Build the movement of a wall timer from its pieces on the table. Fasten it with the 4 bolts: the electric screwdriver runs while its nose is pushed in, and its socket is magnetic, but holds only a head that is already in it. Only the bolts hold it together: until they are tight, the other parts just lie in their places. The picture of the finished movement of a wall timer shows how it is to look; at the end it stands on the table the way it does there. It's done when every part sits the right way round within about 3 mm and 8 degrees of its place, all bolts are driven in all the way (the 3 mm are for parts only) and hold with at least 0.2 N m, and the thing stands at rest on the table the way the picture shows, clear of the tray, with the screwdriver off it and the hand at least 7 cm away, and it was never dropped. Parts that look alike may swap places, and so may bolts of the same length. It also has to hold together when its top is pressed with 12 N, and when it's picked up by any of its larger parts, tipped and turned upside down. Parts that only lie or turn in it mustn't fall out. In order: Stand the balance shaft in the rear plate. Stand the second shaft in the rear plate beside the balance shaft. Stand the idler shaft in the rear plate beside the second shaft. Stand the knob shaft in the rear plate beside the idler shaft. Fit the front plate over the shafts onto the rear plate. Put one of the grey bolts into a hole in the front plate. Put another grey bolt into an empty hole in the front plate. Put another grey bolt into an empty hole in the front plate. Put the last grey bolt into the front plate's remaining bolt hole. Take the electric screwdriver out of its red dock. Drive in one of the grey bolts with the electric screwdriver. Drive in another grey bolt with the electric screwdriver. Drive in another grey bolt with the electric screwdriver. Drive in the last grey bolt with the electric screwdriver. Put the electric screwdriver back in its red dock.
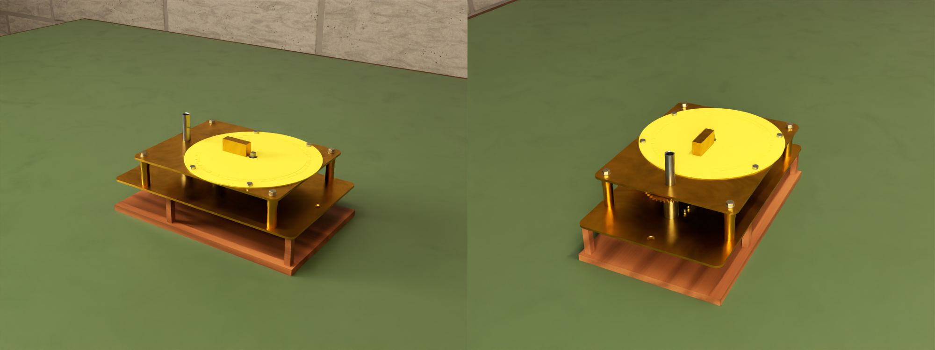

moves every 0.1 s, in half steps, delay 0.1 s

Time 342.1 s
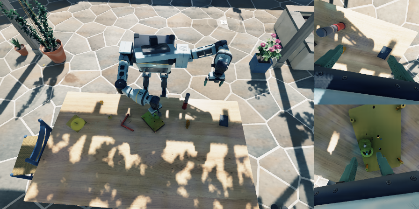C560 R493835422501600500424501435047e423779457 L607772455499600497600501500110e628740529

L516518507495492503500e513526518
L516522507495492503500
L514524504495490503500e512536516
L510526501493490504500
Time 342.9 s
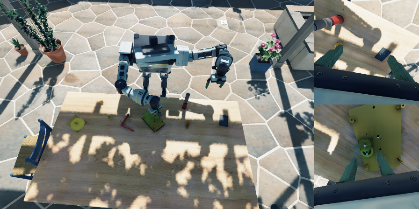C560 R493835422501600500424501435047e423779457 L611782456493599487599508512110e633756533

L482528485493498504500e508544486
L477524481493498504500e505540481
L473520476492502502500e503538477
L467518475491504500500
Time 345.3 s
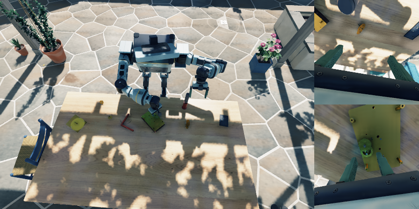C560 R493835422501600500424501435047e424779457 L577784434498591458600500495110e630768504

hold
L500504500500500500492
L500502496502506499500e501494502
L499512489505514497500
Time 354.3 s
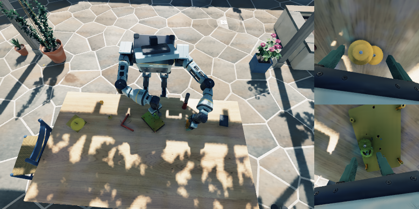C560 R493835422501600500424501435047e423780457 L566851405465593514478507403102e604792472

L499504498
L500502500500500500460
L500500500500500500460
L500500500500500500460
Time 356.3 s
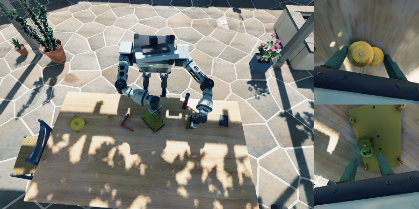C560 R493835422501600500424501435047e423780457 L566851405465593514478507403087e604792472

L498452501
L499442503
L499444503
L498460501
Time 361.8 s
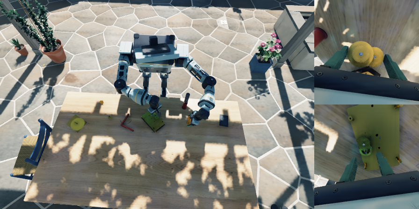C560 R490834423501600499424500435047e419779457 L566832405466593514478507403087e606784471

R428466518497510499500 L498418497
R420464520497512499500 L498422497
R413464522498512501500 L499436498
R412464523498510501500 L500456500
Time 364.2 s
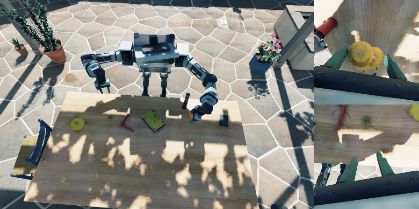C560 R386790450500599486402497479047e346766517 L566811405465593514478507403087e605776470

R488492502
hold
hold
R500500500
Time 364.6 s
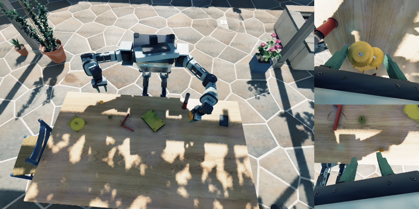C560 R384789450500599487402497481047e346766518 L566811405466593514478507403087e605776470

hold
B500498500
B500493500
B500486500
R496502500 B500480499
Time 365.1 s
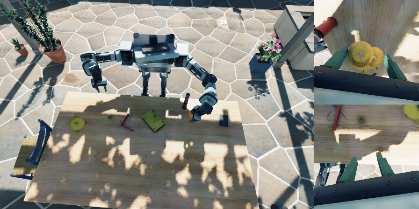C560 R381789450499599487402497481047e343766518 L563812405465593514478507403087e602776470

B500474499
B500470499
B500467499
B500466499
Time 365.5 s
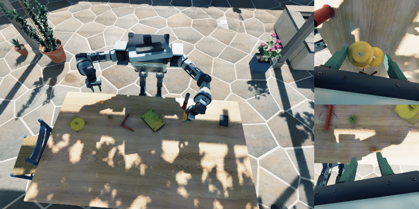C560 R368789451499599487402497481047e330766519 L550811405465593515478507403087e589776470

B500465499
B500466499
B500468499
B500471499
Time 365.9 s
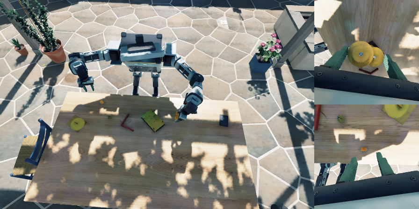C560 R353789453500599487402497481047e316766520 L535811406466593515478507403087e574776471

B500476500
B500482500
B500488500
B500494499
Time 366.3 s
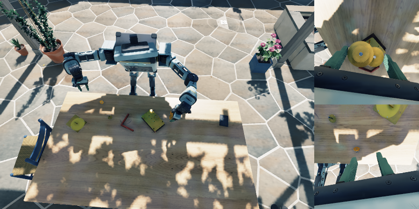C560 R344789453500599487402497481047e307766521 L526811406466593515478507403087e566776471

hold
hold
hold
hold
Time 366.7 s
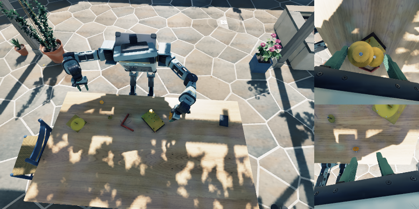C560 R344789453500599487402497481047e307766521 L526811406466593515478507403087e565776471

hold
hold
hold
hold
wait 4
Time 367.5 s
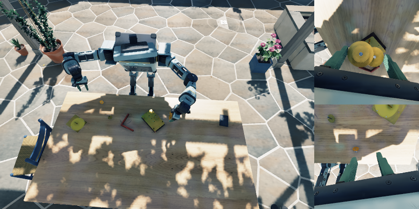C560 R344789453500599487402497481047e307766521 L526811406466593515478507403087e565776471

hold
L498498501502498499500
L497498502505492497500
L490496503509484495500
L480496502516470491500
L474496503524458486500
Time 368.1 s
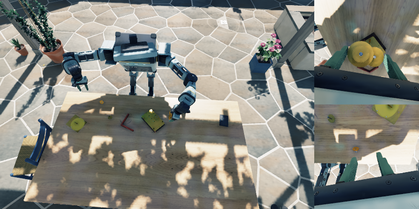C560 R344789453500599487402497481047e307766521 L524811407467593516487512402087e564775470

L470498503531450482500
L465498504532444479500
L464502505533440477500
L464506505532440475500e465492479
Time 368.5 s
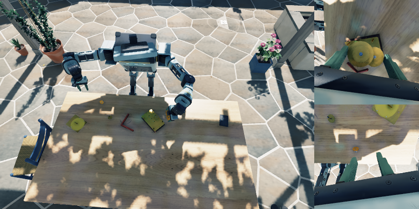C560 R344789453499599487402497481047e307766521 L517811407471592525528533410087e557774465

L461512504532442475500
L462514506531442473500
L465516506528444473500e465496483
L470518508527446471500e469486486
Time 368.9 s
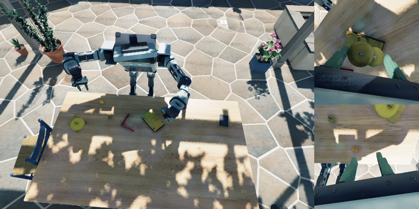C560 R344789453500599486402497481047e307766521 L509813409476590535569542440087e549773460

L469518506526446469500
L465524504527444466500
L463530503526444465500
L463534503523444464500
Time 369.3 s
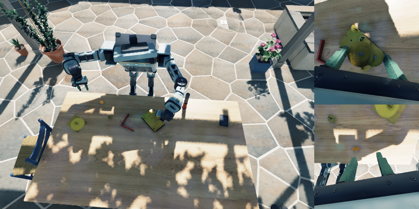C560 R344789453500599486402497481047e307767521 L502818409480587544594530482087e539773456

L466536505521450465500
L472540507520458470500
L479540503513470479500e462514494
L487536501508480486500
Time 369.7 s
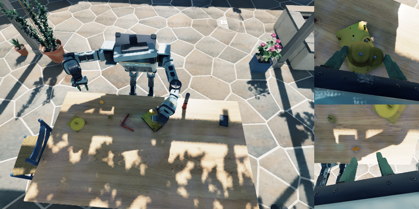C560 R344789453500599487402497481047e307766521 L495826410484584552598507519087e530777454

L495526498
L500518500
L502506499
L500502500
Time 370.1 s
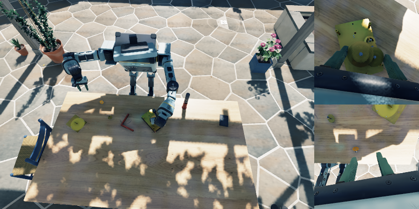C560 R344789453499599487402497481047e307766521 L494831410485583553597502525087e528779454

hold
hold
hold
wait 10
L500506500
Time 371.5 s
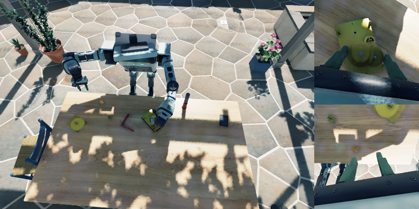C560 R344789453500599487402497481047e307766521 L494832410485583553597502524087e527779454

L502516499501498497500
L502524499
L502528499
L500524500
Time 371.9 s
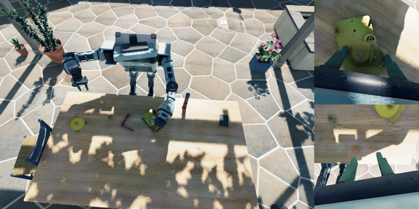C560 R344789453500599487402497481047e307766521 L494836410485583553597501525087e526781454

L498518501
hold
hold
hold
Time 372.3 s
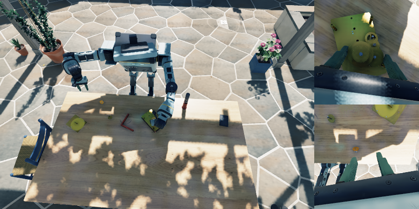C560 R344789453500599487402497481047e307766521 L494839410485583553597501525087e526783454

hold
L500500500
hold
L501502502
L501504502502500499500
L500504500
L498504501
L499506503
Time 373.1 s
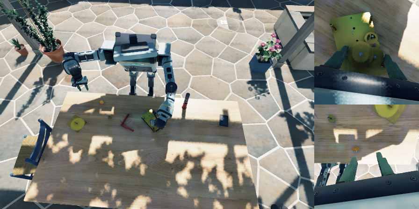C560 R344789453500599487402497481047e307766521 L494839410485583554597501525087e525783454

L501506502
L500500500
hold
hold
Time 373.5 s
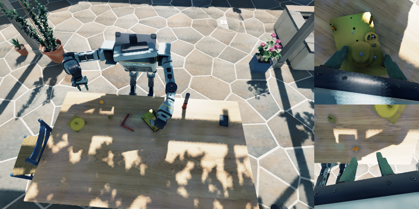C560 R344789453500599487402497481047e307766521 L494840410485583554597501525087e525783454

hold
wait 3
L501500502
L503500505
hold
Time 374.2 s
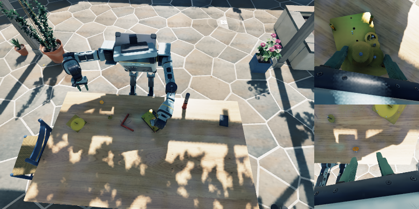C560 R344789453500599487402497481047e307766521 L494840411486583554597501525087e526783454

hold
hold
L499500498
hold
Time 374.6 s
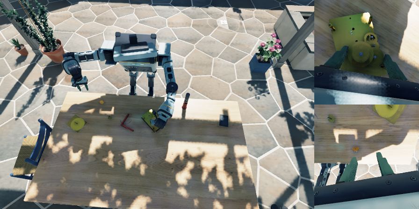C560 R344789453500599487402497481047e307766521 L494840411485583554597501525087e526783454

L501500497
hold
hold
L502500499
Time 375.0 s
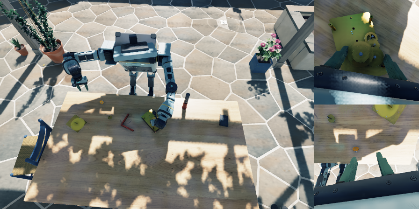C560 R344789453500599487402497481047e307766521 L494840411485583554597501525087e525783454

L504500500
hold
hold
hold
L498502501
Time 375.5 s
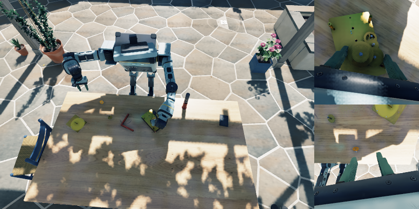C560 R344789453500599487402497481047e307766521 L495840411485583554597501525087e526783454

hold
L498504501
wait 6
L500506500
L500508500
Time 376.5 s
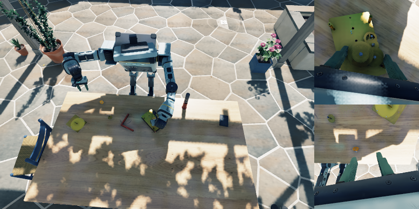C560 R344789453500599486402497481047e307766521 L495840411485583554597501525087e526783454

hold
L500500500
hold
hold
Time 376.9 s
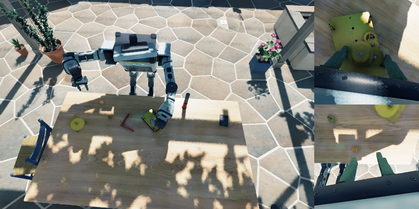C560 R344789453500599487402497481047e307766521 L495840411485583554597501525087e526783454

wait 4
L497502502
L497502502498498501500
L496502500
hold
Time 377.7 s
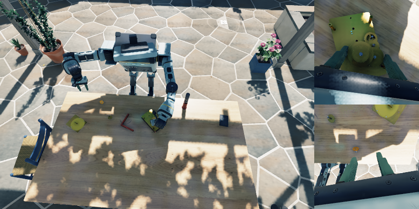C560 R344789453500599486402497481047e307766521 L494840411485583553597501526087e527784454

hold
hold
L499498498
L501498497
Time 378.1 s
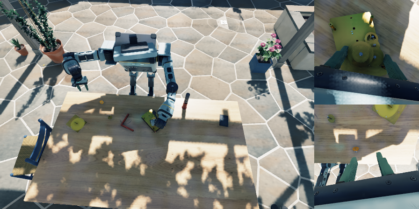C560 R344789453500599487402497481047e307766521 L494840411485583553597501526087e527784454

hold
L502498499
L503498501
L504500502
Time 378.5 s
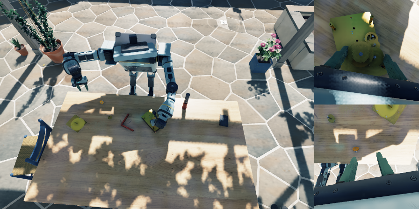C560 R344789453500599487402497481047e307766521 L494840411485583553596501526087e527783454

hold
L499502503
hold
L498502501
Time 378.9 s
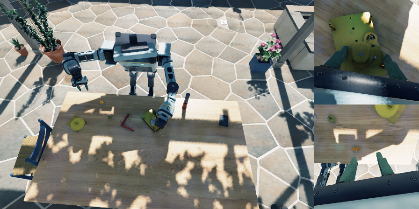C560 R344789453500599487402497481047e307766521 L494840411485584553596501526087e528783454

hold
L497504499
hold
L499504498
hold
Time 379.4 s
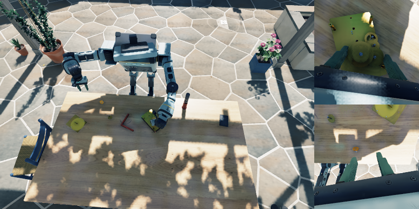C560 R344789453500599487402497481047e307766521 L494840411485583553596501526087e527784454

L502500499
hold
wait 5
L500502500
L500504500
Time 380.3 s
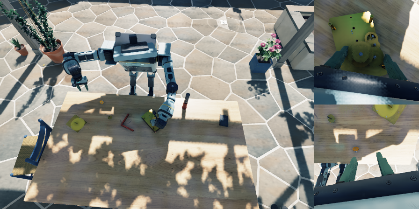C560 R344789453500599486402497481047e307766521 L494840411484583553596501526087e527784454

L500504500
L500504500
L500504500
L500504500
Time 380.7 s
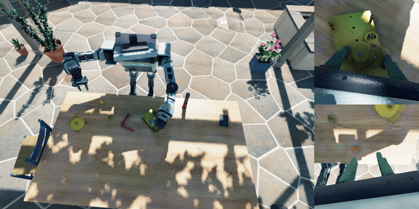C560 R344789453500599487402497481047e307766521 L494842411485583553596501526087e527784454

hold
L500502500
L500502500
L500504500
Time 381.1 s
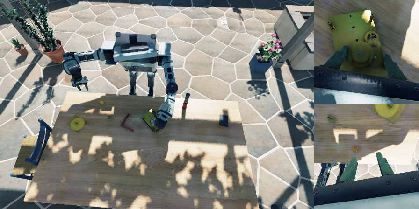C560 R344789453500599487402497481047e307766521 L494842411485583553596501526087e527785454

L500504500
L502504499
L500500500
hold
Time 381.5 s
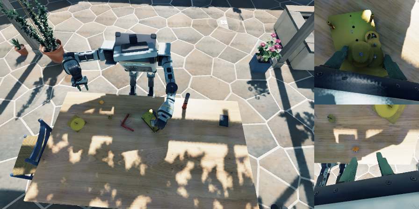C560 R344789453500599486402497481047e307766521 L494842411485583553597501526087e526785454

hold
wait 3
L500500500500498500500
L500500500500496500500
L501500502500496500500
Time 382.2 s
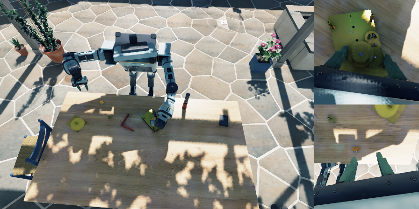C560 R344789453500599487402497481047e307766521 L494842411484583553596501527087e527785454

L501500502500496500500
hold
L500500500500498500500
L500500500500498500500
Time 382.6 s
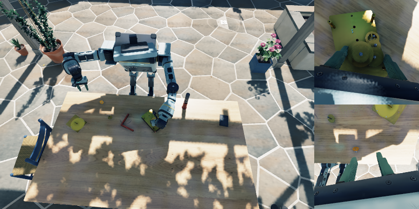C560 R344789453500599487402497481047e307766521 L494842411483583552596501529087e528785455

L500500500500498500500
L500500500500498500500
L500500500500498500500
L502500499500498500500
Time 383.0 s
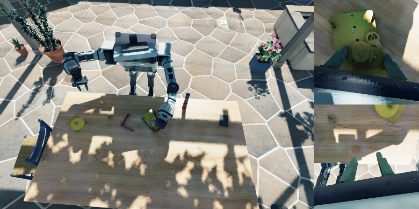C560 R344789453500599487402497481047e307766521 L494842411482583552595501531087e529785455

hold
L501502502
L500502500
L500504500
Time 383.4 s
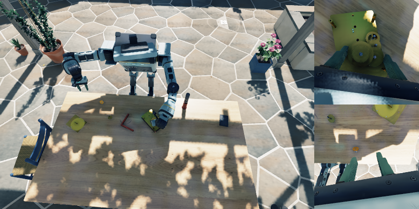C560 R344789453500599487402497481047e307766521 L494842411481583552595502532087e529785455

hold
hold
L502502499
hold
